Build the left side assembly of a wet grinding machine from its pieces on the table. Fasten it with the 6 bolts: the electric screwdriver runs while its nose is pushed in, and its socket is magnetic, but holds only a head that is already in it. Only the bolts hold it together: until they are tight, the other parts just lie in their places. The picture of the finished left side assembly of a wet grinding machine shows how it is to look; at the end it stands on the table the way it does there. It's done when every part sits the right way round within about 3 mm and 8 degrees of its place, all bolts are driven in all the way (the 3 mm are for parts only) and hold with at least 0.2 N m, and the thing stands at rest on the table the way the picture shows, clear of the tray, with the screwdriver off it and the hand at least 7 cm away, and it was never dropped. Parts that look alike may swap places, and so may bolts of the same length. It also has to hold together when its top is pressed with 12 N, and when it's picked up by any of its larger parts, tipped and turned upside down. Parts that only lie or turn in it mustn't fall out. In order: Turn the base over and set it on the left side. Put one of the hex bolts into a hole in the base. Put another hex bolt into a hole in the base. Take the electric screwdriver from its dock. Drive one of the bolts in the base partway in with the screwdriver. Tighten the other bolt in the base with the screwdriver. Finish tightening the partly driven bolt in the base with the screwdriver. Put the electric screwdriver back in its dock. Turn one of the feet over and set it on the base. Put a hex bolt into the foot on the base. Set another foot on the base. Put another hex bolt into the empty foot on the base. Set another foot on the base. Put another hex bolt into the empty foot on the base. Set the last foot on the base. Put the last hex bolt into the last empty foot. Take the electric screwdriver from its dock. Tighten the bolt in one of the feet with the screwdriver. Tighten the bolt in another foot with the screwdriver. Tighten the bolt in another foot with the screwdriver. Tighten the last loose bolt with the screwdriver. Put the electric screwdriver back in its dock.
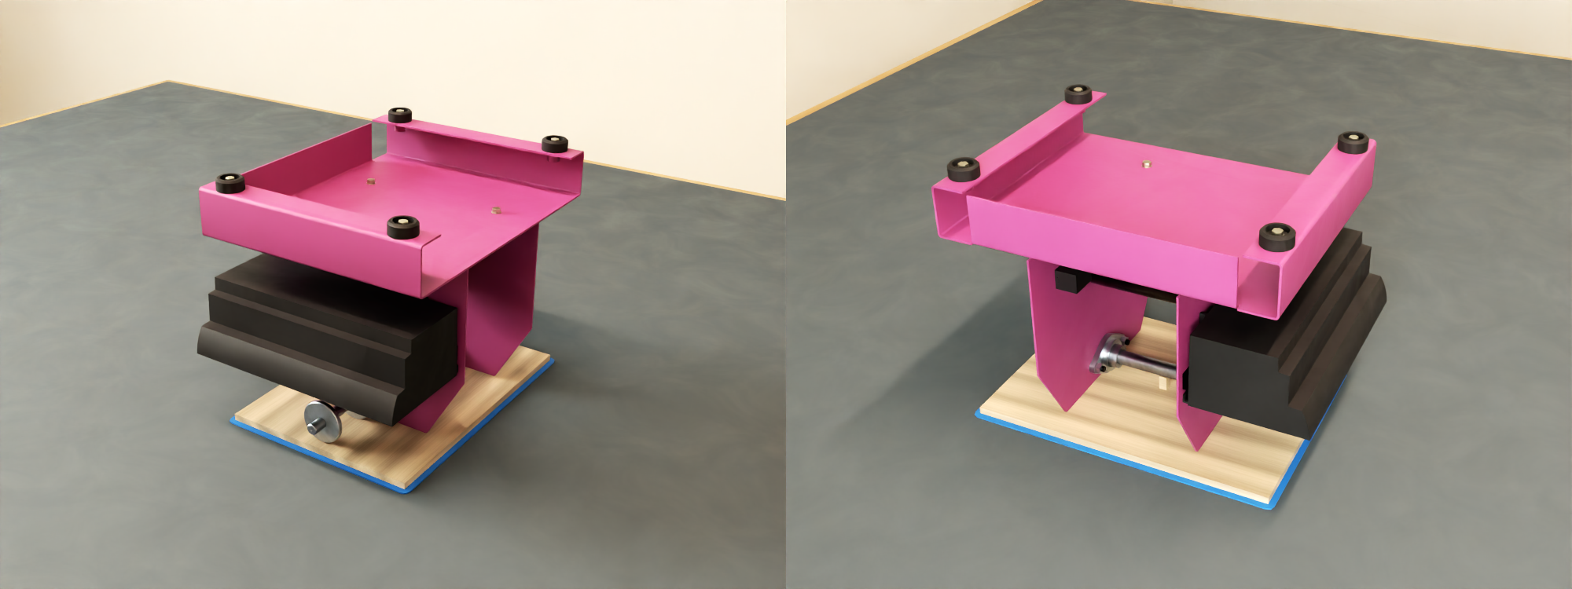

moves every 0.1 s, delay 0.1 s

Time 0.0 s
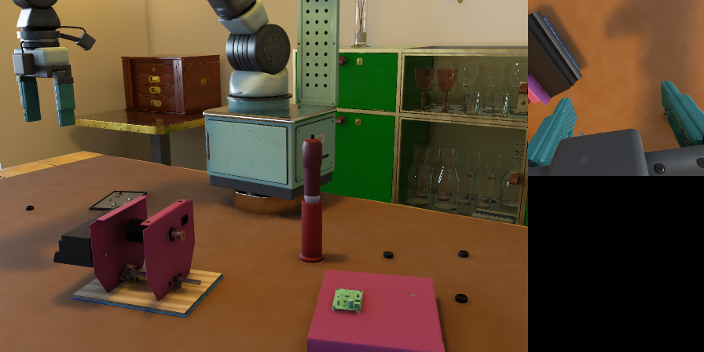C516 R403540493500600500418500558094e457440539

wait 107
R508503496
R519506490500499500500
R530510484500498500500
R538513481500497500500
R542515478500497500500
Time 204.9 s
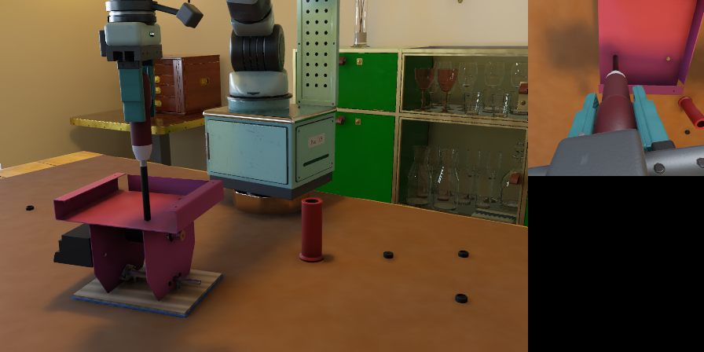C516 R456532444500600500512500599037e485446516

hold
R500504500
hold
hold
hold
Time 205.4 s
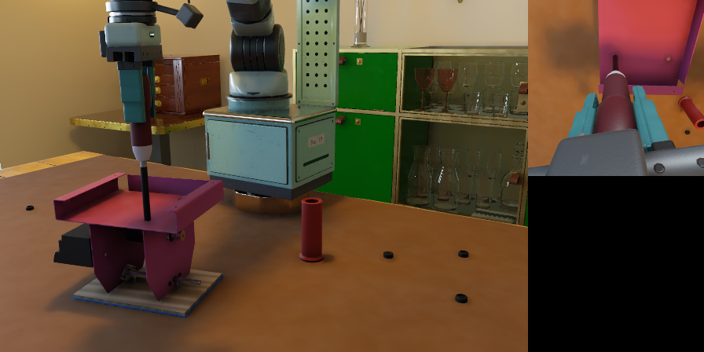C516 R456532444500600500512500599037e485446516

hold
hold
R500504500
hold
hold
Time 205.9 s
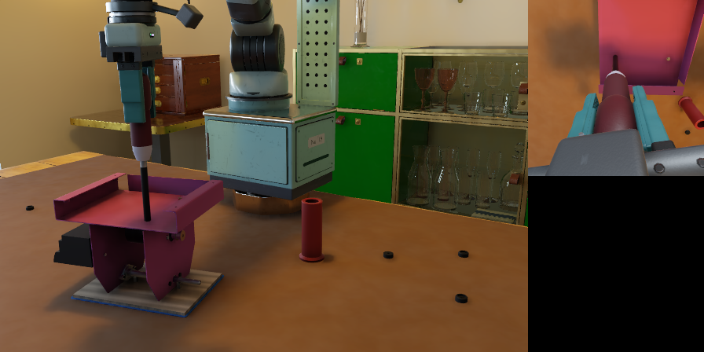C516 R456532444500600500512500599037e485446516

hold
hold
R500504500
hold
hold
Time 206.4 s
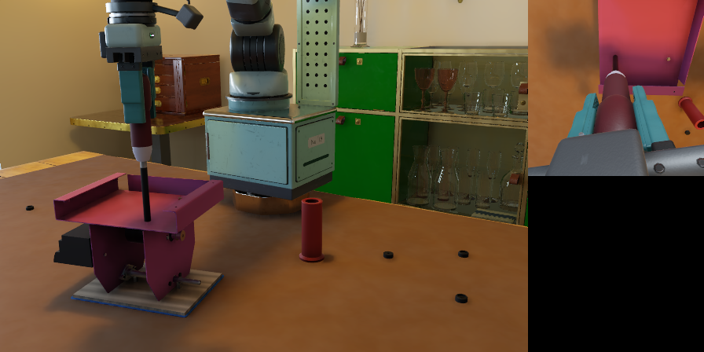C516 R456532444500600500511500599037e485446516

hold
hold
hold
hold
hold
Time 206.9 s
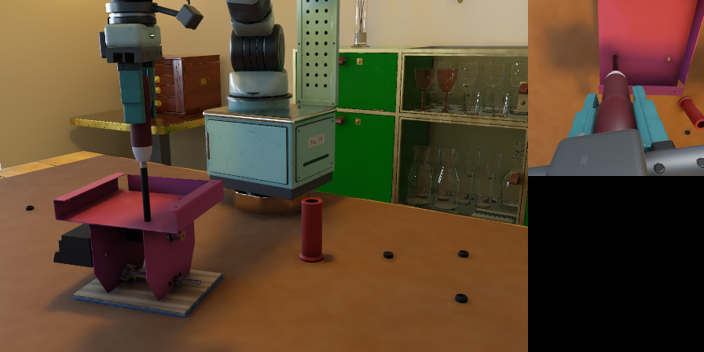C516 R456532444500600500512500599037e485446516

hold
hold
hold
hold
hold
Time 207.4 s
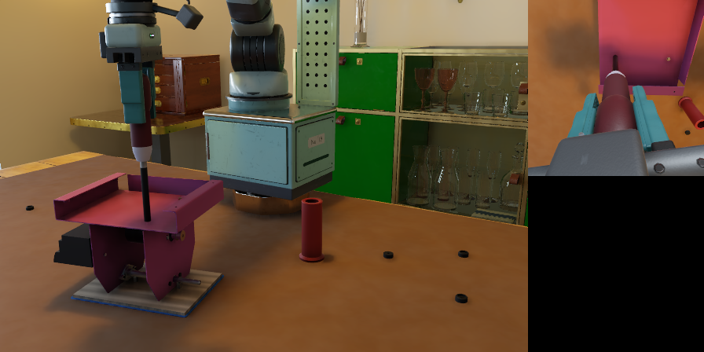C516 R456532444500600500512500599037e485446516

hold
hold
hold
hold
hold
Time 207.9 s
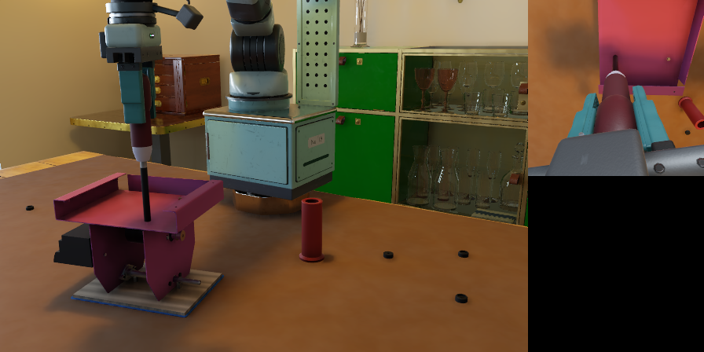C516 R456532444500600500512500599037e485446516

hold
hold
hold
hold
hold
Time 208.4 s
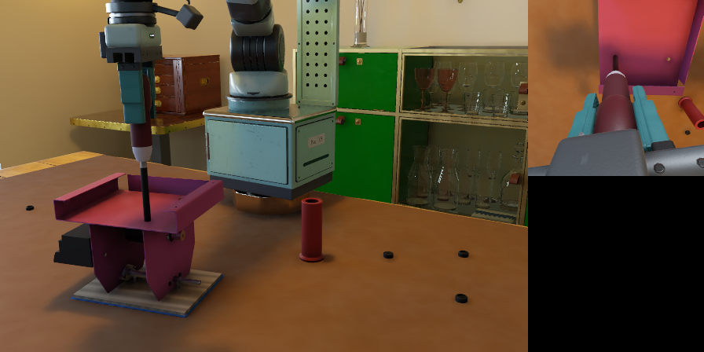C516 R456532444500600500512500599037e485446516

hold
hold
hold
hold
hold
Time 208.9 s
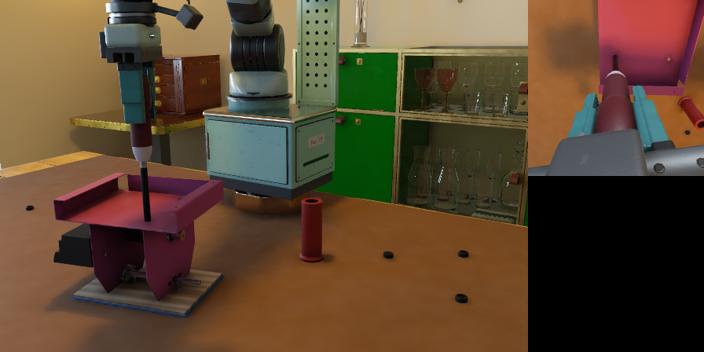C516 R456532444500600500512500599037e485446516

hold
hold
hold
hold
hold
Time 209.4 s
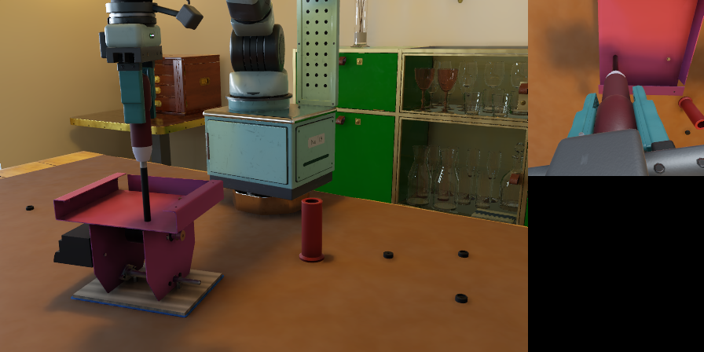C516 R456532444500600500512500599037e485446516

hold
hold
hold
hold
hold
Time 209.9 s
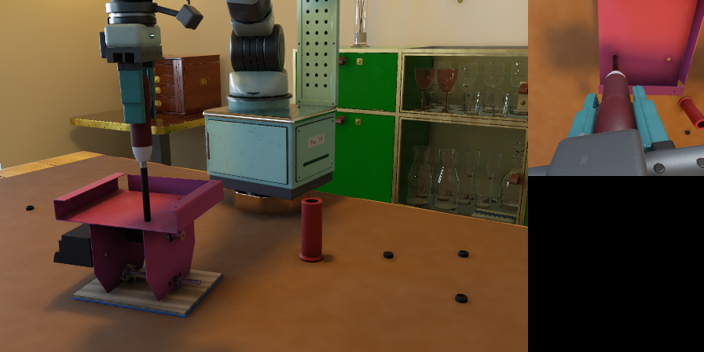C516 R456532444500600500512500599037e485446516

hold
R500502501
R500496501
R500490504
R503487511
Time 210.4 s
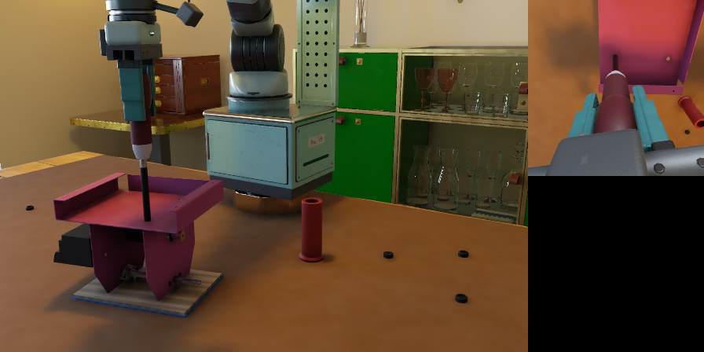C516 R457532444500600499512501599037e485445516

R507485520
R512489528
R514491535
R515492534
R513494528
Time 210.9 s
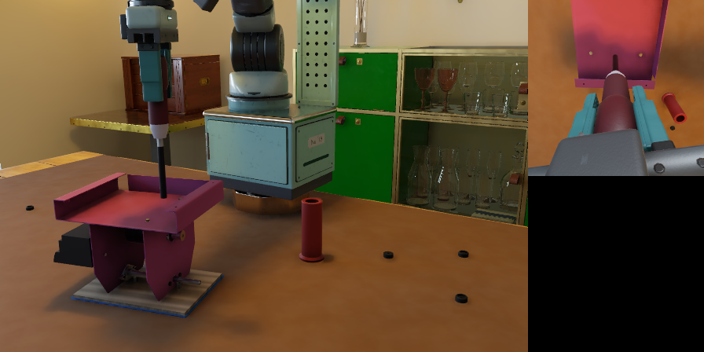C516 R462526458500600499512501599037e488436527

R509499518
R505503509
R502503505
R501501503
hold
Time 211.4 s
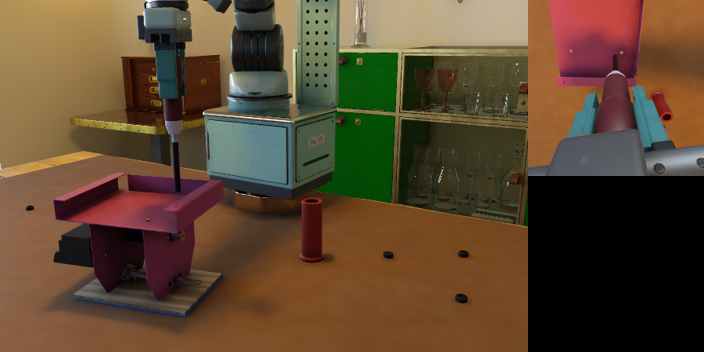C516 R465526466500600500512500599037e491431534

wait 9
R500499501
R500500503
R500502504
R500503504
R500502504
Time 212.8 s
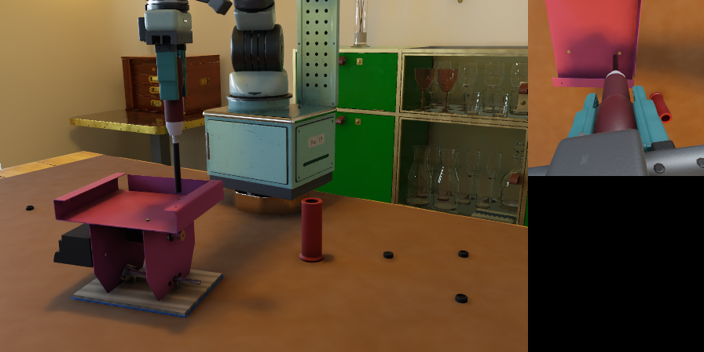C516 R465527467500600500512500599037e491431535

R501502504
R501502504
R500503503
R500503502
R500503501
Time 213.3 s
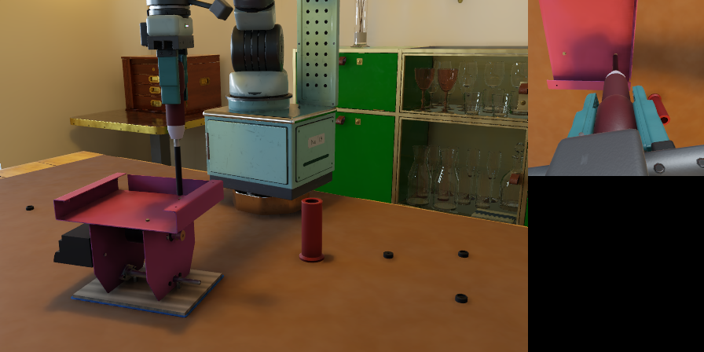C516 R465529469500600500512500599037e491430536

R500502501
R500502501
R500502500
hold
R500499500
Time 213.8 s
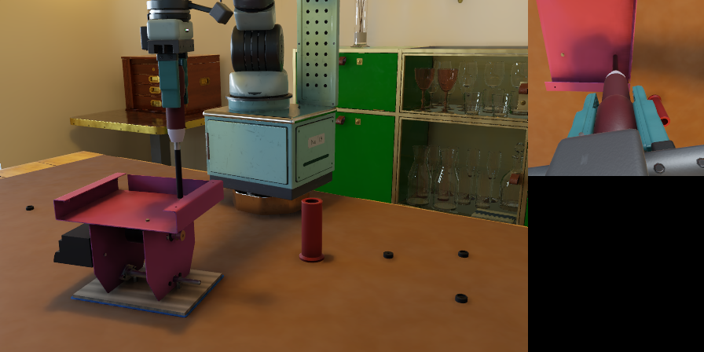C516 R465530469500600500512500599037e491431535

hold
hold
hold
hold
hold
